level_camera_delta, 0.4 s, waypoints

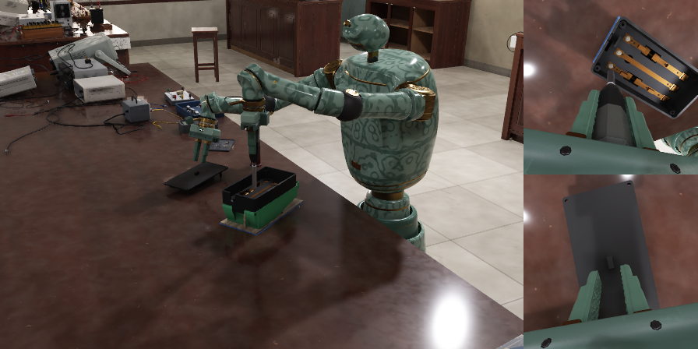R -238 753 2023, -22 92 -32, -83 0 56, 26. L -27 577 1640, 0 100 0, 26 0 96, 29. Base. Camera 843, 0 37 93, 100 1 0

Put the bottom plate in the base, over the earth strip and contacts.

R491542487500500500500 L500499500500500500490 B500500500
